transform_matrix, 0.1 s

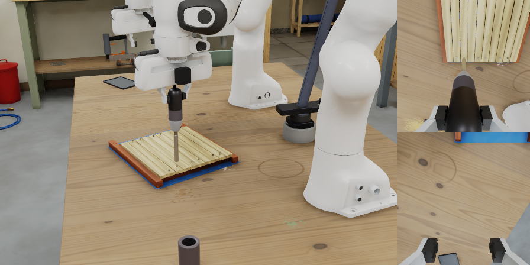R 440 -330 259, -5 14 -99, 93 36 0, 60. L 417 174 231, 1 0 -100, -93 -36 -1, 36. Camera 587 1299 625, -18 -90 -40, -98 21 -2
right matrix: -0.359 0.932 -0.054 0.440 0.921 0.363 0.140 -0.330 0.150 0.001 -0.989 0.259; gripper: 0.060
left matrix: 0.358 -0.934 0.009 0.417 -0.934 -0.358 0.002 0.174 0.002 -0.009 -1.000 0.231; gripper: 0.036

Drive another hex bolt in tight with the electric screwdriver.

right matrix: -0.359 0.932 -0.053 0.440 0.922 0.363 0.139 -0.330 0.149 0.001 -0.989 0.259
left matrix: 0.359 -0.933 0.007 0.416 -0.933 -0.359 0.001 0.174 0.002 -0.007 -1.000 0.231; gripper: 0.000
